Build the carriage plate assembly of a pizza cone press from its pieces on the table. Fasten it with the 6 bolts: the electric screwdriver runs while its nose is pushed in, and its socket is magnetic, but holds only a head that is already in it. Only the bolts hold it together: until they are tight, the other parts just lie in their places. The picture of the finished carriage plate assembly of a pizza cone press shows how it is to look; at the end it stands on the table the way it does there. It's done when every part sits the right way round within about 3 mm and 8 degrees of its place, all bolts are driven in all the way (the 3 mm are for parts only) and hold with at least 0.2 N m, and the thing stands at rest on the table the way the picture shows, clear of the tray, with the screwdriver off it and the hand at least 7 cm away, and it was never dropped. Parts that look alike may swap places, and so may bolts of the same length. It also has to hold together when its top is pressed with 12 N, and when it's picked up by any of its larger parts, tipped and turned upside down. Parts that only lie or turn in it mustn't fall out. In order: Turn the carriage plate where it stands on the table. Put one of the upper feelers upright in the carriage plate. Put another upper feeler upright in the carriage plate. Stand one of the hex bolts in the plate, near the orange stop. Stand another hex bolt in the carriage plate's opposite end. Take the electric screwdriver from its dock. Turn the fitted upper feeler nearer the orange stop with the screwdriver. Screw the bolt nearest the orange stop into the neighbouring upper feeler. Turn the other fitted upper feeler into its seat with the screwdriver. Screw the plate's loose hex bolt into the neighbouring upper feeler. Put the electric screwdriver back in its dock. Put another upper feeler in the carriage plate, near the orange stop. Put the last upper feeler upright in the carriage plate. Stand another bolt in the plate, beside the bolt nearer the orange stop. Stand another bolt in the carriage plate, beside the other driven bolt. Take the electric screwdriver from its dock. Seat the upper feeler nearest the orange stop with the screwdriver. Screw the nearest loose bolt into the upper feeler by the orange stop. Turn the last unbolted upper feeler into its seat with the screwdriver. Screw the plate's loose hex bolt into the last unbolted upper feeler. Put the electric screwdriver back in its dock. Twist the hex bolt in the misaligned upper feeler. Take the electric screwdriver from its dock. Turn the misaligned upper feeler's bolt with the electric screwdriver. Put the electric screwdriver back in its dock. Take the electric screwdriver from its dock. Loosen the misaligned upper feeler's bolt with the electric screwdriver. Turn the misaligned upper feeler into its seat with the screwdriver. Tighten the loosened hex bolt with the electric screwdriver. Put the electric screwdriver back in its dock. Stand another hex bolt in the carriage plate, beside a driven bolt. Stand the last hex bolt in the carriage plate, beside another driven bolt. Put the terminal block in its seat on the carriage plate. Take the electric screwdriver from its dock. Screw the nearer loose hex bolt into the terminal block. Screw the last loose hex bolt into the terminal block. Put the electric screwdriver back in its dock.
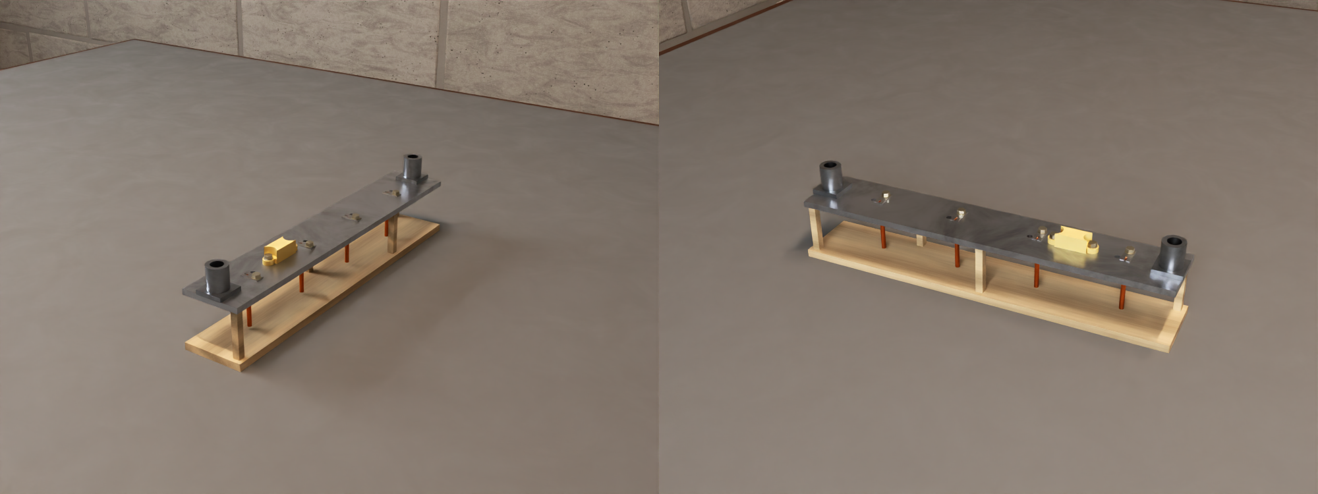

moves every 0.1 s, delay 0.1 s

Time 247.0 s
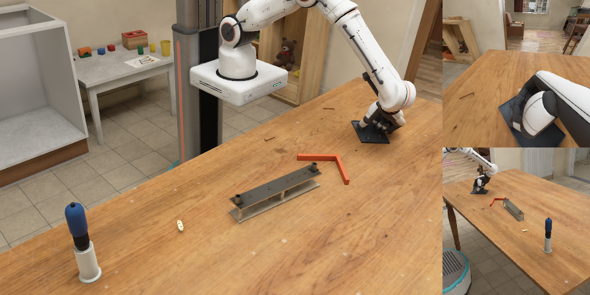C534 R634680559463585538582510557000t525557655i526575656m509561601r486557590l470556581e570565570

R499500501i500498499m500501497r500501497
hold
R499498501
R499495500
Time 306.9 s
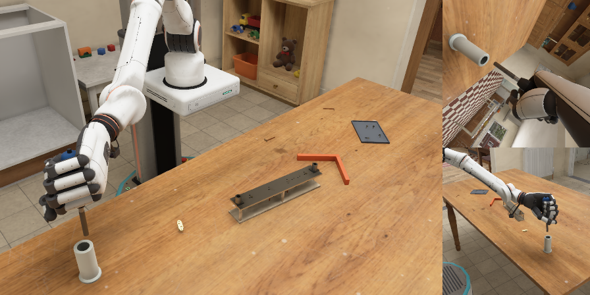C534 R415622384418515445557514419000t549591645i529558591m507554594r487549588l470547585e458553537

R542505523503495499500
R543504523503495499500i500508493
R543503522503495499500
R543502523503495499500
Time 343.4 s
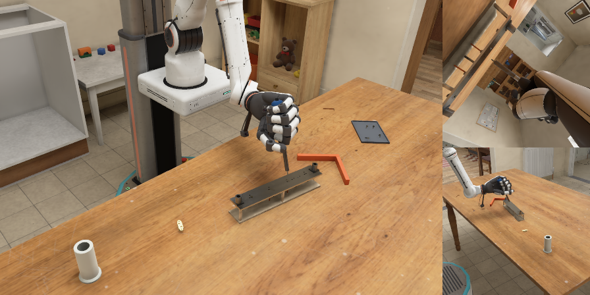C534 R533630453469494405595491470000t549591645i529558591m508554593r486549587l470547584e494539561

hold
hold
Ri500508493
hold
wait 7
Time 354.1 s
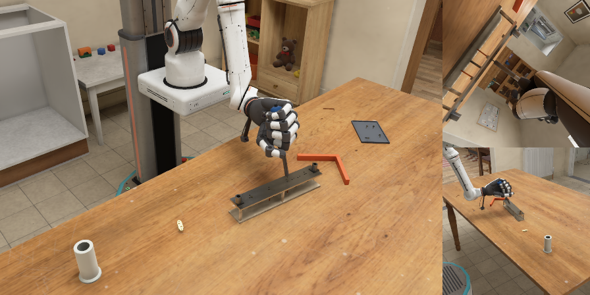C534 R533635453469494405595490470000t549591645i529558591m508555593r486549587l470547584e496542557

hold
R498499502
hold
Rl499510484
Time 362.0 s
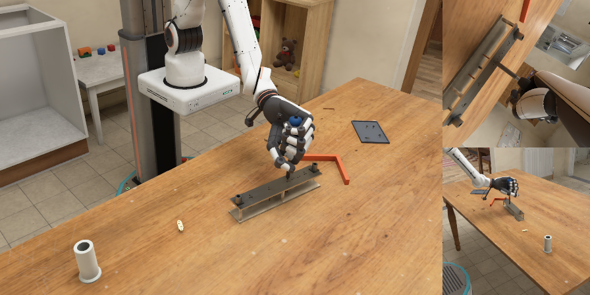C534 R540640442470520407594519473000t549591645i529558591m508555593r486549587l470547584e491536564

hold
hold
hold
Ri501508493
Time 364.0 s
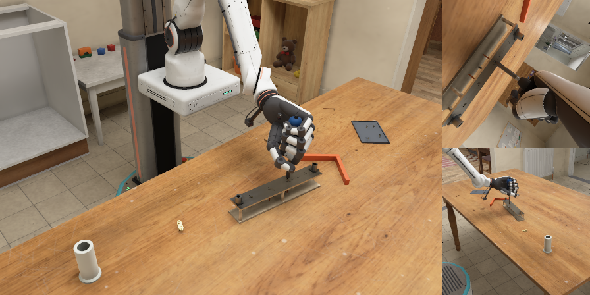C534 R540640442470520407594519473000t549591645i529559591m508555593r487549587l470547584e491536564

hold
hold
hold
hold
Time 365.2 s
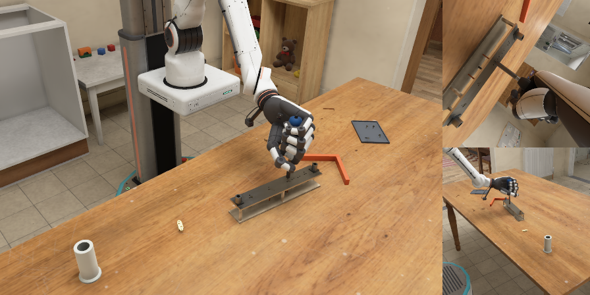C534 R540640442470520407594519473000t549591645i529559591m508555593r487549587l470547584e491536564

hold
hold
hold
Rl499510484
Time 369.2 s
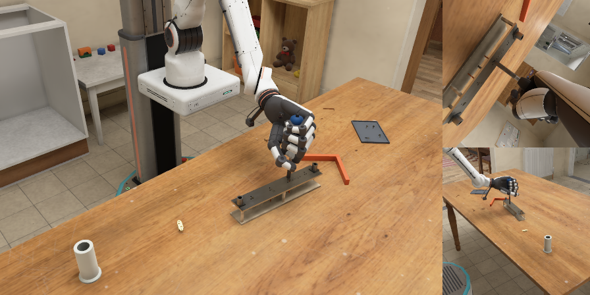C534 R541639442469518406594519473000t549591645i529559591m508555593r486549587l470547584e491536564

R500501505m500509492
hold
hold
hold
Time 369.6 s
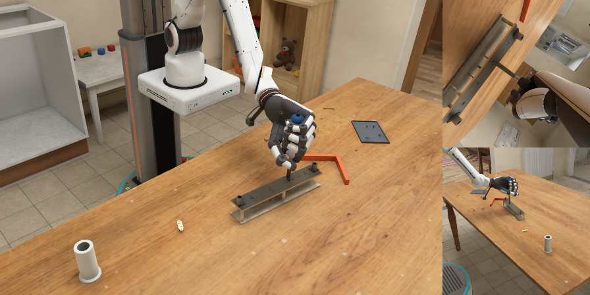C534 R541639443469517406594520473000t549591645i529559591m508555593r486549587l470547584e491536565

hold
hold
hold
R499503504i501507491
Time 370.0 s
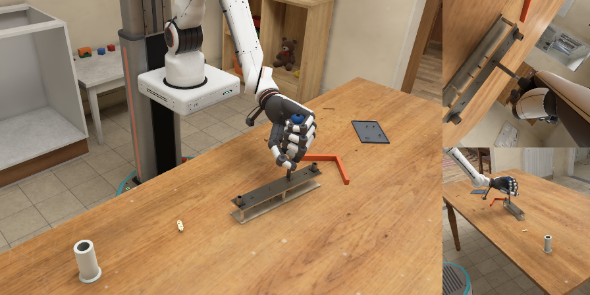C534 R541639443469516406594520473000t549591645i529559591m508555593r486549587l470547584e491536565

R499504504502499501500r498508490
hold
R499503503501499500500
hold
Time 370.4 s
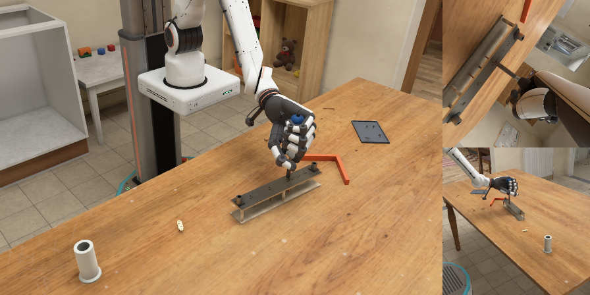C534 R541639443470517406594520473000t549591645i529559591m508555593r486549587l470547584e491536565

R499504503
R499504503
Rr499508491
R499504503
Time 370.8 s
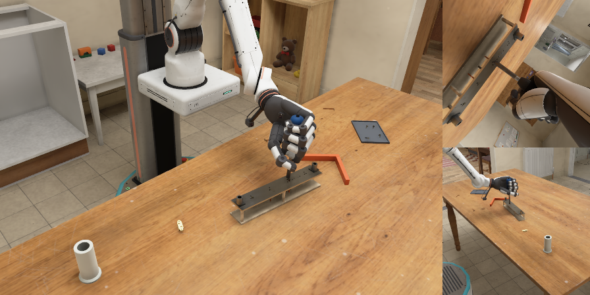C534 R541639443470517406594520473000t549591645i529559591m508555593r486549587l470547584e491536564

hold
Rm500510491
Rm500509492
hold
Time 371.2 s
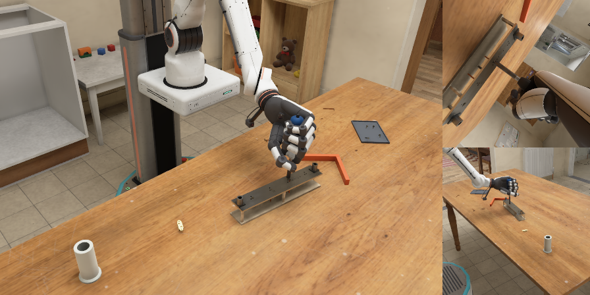C534 R541640442470517406594519473000t549591645i529559591m508555593r486549587l470547583e491536564

R499504503i500506491
R499504504501499502500m499509492
hold
hold
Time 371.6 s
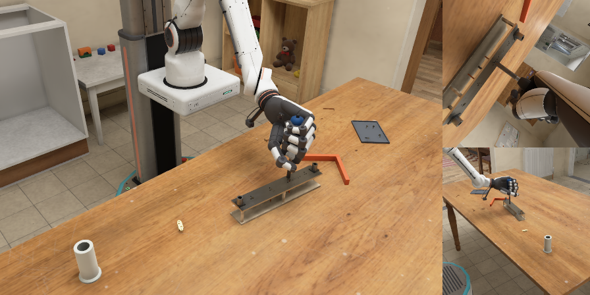C534 R541640442470518406594519473000t549591645i529559591m508555593r486549587l470547583e491536564

hold
hold
hold
Rm500509492
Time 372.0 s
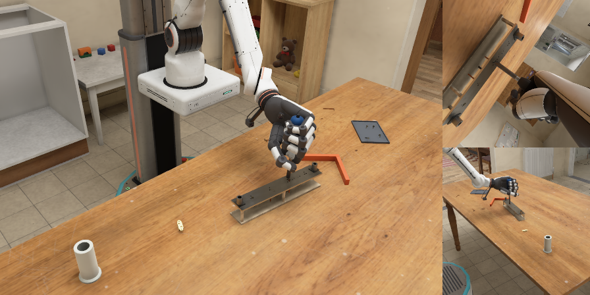C534 R541640442470518406594520473000t549591645i529559591m507555593r486549587l470547583e491536564

hold
R498505503
hold
hold
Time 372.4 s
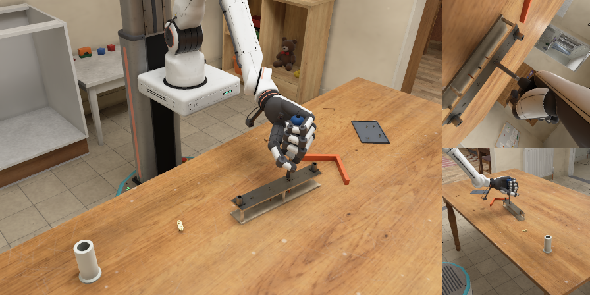C534 R541640442470518406594519473000t549591645i529559591m508555593r486549587l470547583e491536564

hold
R499504504
R499504504r500508491
hold
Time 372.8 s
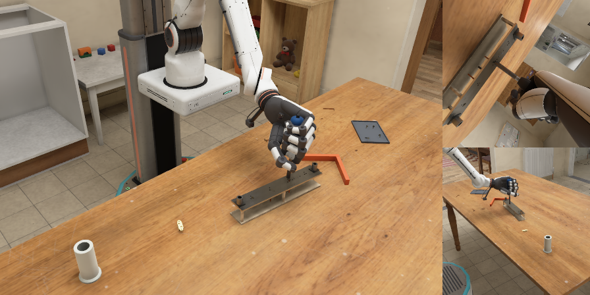C534 R541640442470518406594519473000t549591645i529559591m508555593r486549587l470547583e491536564

hold
hold
hold
hold
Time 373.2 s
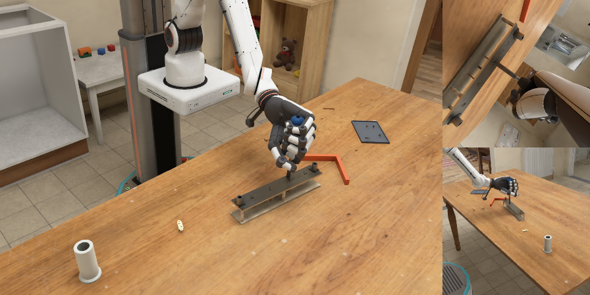C534 R541640442470518406594519473000t549591645i529559591m508555593r487549587l470547583e491536564

hold
Rr499508491
R499503504
hold
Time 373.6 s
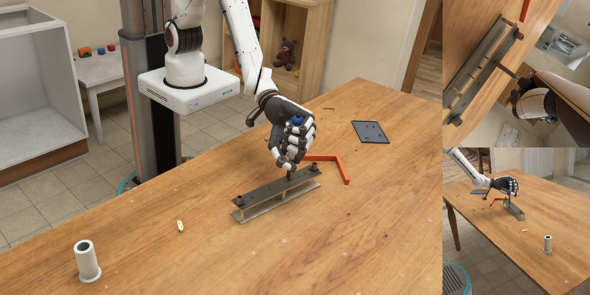C534 R541640442470518406594519473000t549591645i529559591m508555593r487550587l470547583e491536564

hold
hold
hold
hold
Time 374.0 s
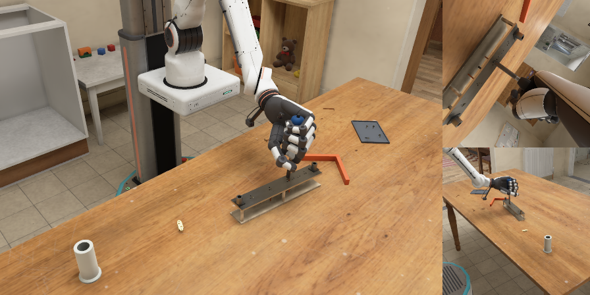C534 R541640442470518406594519473000t549591645i529559591m508555593r487550587l470547583e491536564

hold
Rl499510487
hold
R498504503
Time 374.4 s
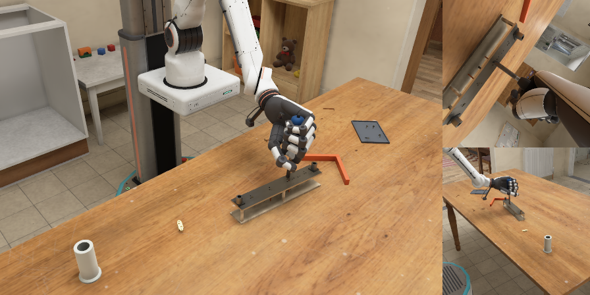C534 R541640442470518406594520473000t549591645i529559591m508555593r487550587l470547583e491536564

hold
Rr499509492
hold
hold
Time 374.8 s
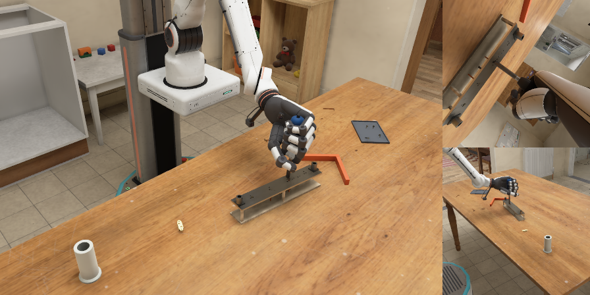C534 R541640442470518406594519473000t549591645i529559591m508555593r487550587l470548583e491536564

hold
hold
Rm500509493
Rr498508491l498510487
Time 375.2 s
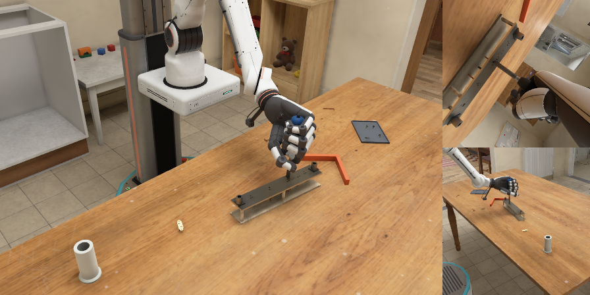C534 R541640442470518406594519473000t549591645i529559591m508555593r486550587l470548583e491536564

hold
hold
hold
R499504503
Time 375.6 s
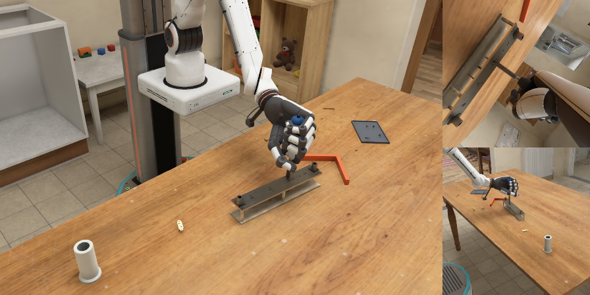C534 R541640442470518406594519473000t549591645i529559591m508555593r486550587l470548582e491536564

Rr499508491
hold
hold
hold
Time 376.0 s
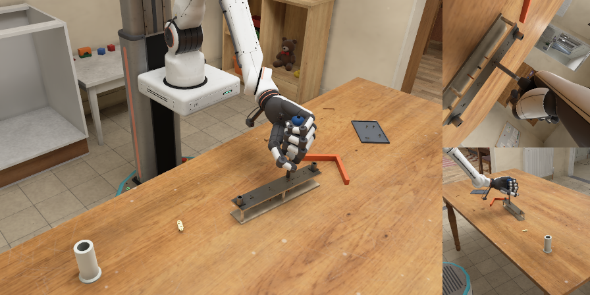C534 R541640442470518406594519473000t549591645i529559591m508555593r486550587l469548582e491536564

R498504504m501509492
Ri500507491r500508491
Rl499510488
Rm500509492
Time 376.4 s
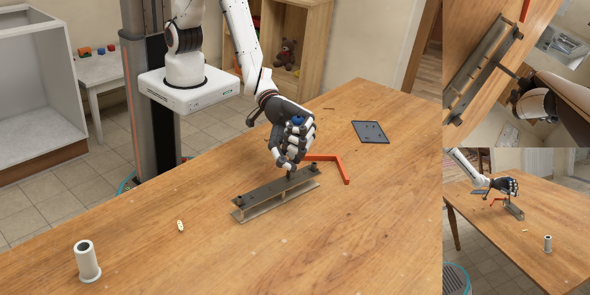C534 R541640442470518406594519473000t549591645i529559591m508555593r486550586l469548582e491536564

hold
hold
hold
hold
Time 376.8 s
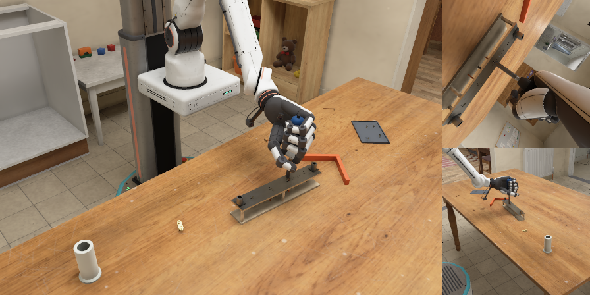C534 R541640442470518406594519473000t549591645i529559591m508555592r487550586l470548582e491536564

hold
Ri501506492
R499504503
hold
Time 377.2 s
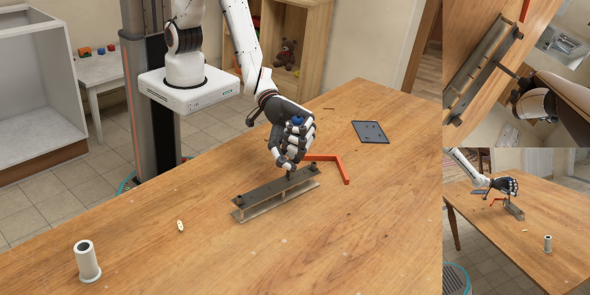C534 R541640442470518406595519473000t549591645i529559591m508555592r487550586l470548582e491536564

Rm499509493r499508491
Rl498509489
hold
hold
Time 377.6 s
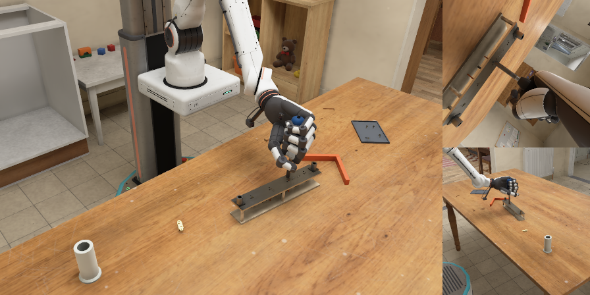C534 R541640442470518406594519473000t549591645i529559591m508555593r486550586l470548582e491536564

hold
hold
R498503504l499510489
hold
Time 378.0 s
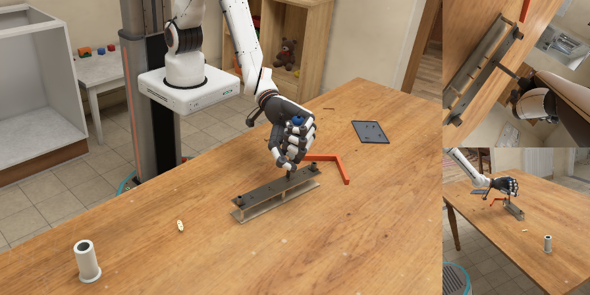C534 R541640442470518406594519473000t549591645i529559591m508555593r486550586l469548582e491536564

hold
R499505503
Rr499509492
hold
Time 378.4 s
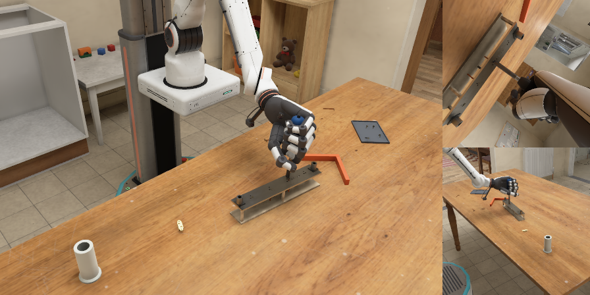C534 R541640442470518406594519473000t549591645i529559591m508555593r486550586l469548582e491536564

R498504504m500509492
hold
hold
Rl498509489
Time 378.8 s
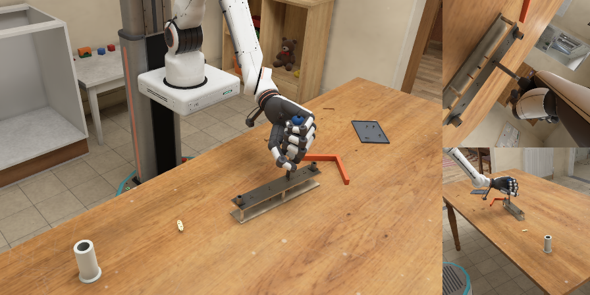C534 R541640442470518406594519473000t549591645i529559591m508555592r486551586l469548582e491536564

hold
hold
Rr499508491
hold
